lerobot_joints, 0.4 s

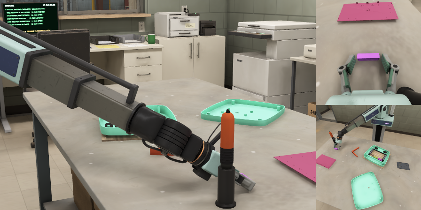R joints 48 69 130 130 58 -40 100, 687 -517 18, 81 -7 -58, -9 -100 0, 71. Torso joints 675. Base. Camera 60 -1424 473, 39 89 -23, 91 -40 -1
{"j1.pos": 47.7, "j2.pos": 69.1, "j3.pos": 130.2, "j4.pos": 130.1, "j5.pos": 58.4, "j6.pos": -39.9, "j7.pos": 99.7, "grip.pos": 74, "t1.pos": 675.0, "forward.pos": 0.0, "left.pos": 0.0, "turn_left.pos": 0.0}

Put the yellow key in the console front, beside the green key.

{"j1.pos": 47.7, "j2.pos": 69.0, "j3.pos": 130.0, "j4.pos": 130.0, "j5.pos": 58.7, "j6.pos": -39.8, "j7.pos": 99.3, "grip.pos": 32, "t1.pos": 675.0, "forward.pos": 0.0, "left.pos": 0.0, "turn_left.pos": 0.0}
